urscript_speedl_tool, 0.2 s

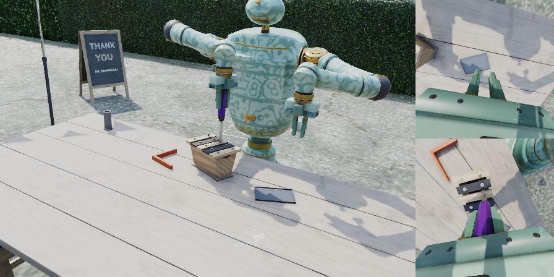R 75 411 1375, 0 100 0, 81 0 59, 28. L 347 454 1207, 1 100 0, 85 0 -53, 20. Base. Camera 692, 2 38 93, 100 -4 0

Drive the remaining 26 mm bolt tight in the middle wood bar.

speedl(in_tool([-0.001, 0.001, 0.023, 0.00, 0.00, 0.00]), a=5) # right
rq_move(255) # right
speedl(in_tool([0.000, 0.000, 0.000, 0.00, 0.00, 0.00]), a=5) # left
rq_move(208) # left
set_base([0.000, 0.000, 0.00])
